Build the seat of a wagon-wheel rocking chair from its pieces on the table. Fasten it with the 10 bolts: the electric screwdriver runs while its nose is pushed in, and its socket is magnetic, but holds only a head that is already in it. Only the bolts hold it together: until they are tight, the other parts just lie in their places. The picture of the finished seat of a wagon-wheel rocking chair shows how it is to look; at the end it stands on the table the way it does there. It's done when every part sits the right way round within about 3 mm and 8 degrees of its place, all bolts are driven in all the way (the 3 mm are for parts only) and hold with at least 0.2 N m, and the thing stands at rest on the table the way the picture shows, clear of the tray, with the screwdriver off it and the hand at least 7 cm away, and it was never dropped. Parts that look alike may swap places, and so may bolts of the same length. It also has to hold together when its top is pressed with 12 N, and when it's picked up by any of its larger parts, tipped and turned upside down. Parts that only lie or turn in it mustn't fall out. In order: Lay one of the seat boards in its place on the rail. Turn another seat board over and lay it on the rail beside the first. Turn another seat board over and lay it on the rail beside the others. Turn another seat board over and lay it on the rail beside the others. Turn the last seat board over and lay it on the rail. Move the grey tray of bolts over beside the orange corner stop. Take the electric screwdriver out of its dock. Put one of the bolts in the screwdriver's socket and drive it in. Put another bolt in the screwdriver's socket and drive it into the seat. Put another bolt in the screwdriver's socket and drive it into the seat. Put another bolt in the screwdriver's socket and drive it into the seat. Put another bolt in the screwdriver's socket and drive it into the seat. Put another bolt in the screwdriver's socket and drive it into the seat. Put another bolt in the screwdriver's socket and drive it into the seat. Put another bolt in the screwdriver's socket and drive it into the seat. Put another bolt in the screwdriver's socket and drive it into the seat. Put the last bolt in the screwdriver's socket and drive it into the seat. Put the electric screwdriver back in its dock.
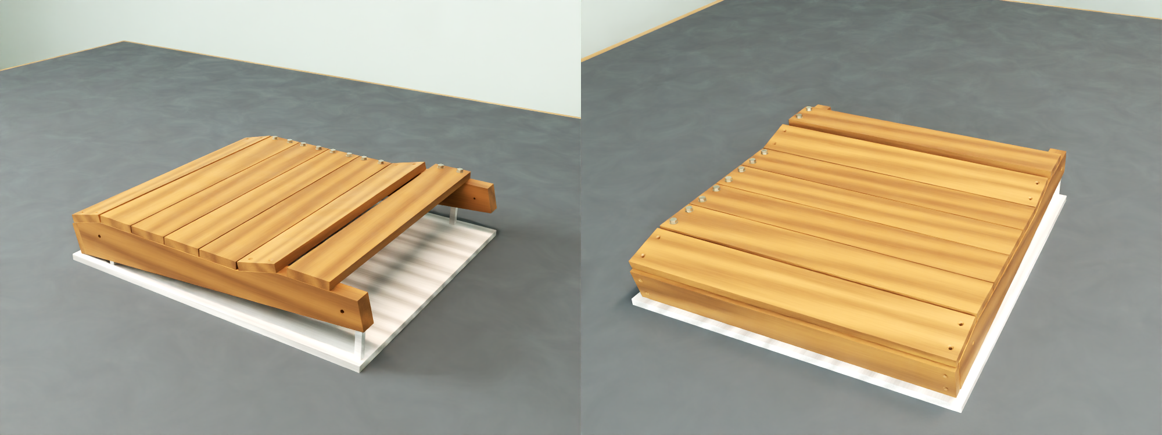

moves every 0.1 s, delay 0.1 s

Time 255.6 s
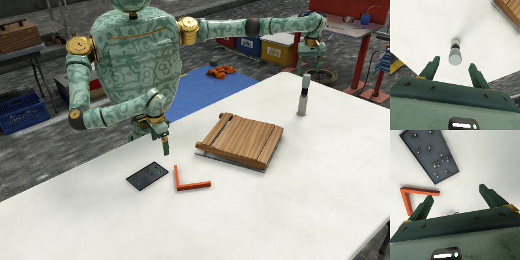C535 R453701514500600504452497587110e382659508 L621665597500600498400500509070e561622636

R499490498500504500500 L499510500
R499488494500508500460 L499516500500500501500
R498489487500516500460 L500522501
R498492479500523500460 L499528500
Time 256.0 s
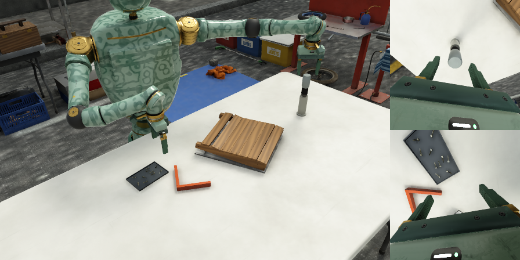C535 R452698513500600503457497590108e382656506 L621670597500600498400500509070e561623636

R497498471500529500460 L499530500
R496504466500532500460e495498498 L500529500
R496506467500530500470 L500524500
R497506472499526500500 L499519500
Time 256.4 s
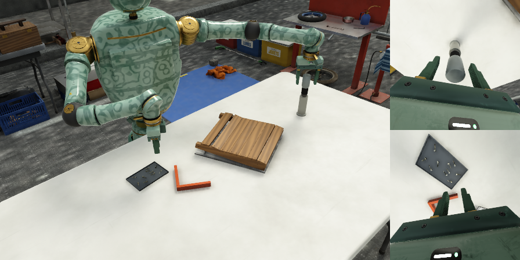C535 R451697501501600503498497600029e380652504 L621683597499600498400499509070e560626636

R498504480499518500500 L499511501
R499502488499511499500 L500505501500499500472
R499500494499506499500 L500501501
R499500499500502500500
